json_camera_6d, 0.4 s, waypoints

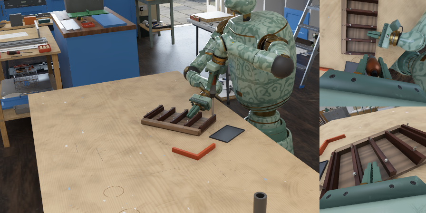R 149 45 2030, -61 69 -39, -70 -23 68, 3. L 240 -103 1917, -18 82 55, 65 -32 69, 30. Base. Camera 1598, -6 -92 -38
{"right": {"position": [0.149, 0.045, 2.030], "rotation": [-0.382, -0.684, -0.621, -0.698, -0.227, 0.679], "gripper": 0.003}, "left": {"position": [0.240, -0.103, 1.917], "rotation": [-0.734, -0.483, 0.477, 0.655, -0.316, 0.686], "gripper": 0.030}, "base": [0.000, 0.000, 0.000]}

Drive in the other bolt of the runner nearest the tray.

{"right": {"position": [0.149, 0.049, 2.032], "rotation": [-0.390, -0.675, -0.626, -0.698, -0.226, 0.679], "gripper": 0.007}, "left": {"position": [0.240, -0.096, 1.920], "rotation": [-0.734, -0.482, 0.477, 0.655, -0.318, 0.686], "gripper": 0.020}, "base": [0.000, 0.000, 0.000]}
